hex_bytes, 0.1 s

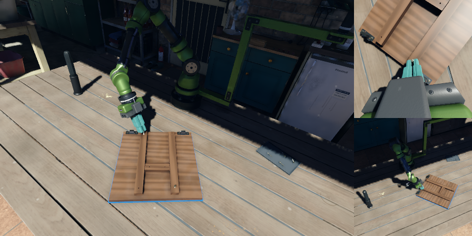R -105 545 599, 38 88 -30, -65 3 -76, 6. Camera 593, 5 62 78, 100 -8 0

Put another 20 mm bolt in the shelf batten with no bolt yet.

80A7FD808800800800FFF
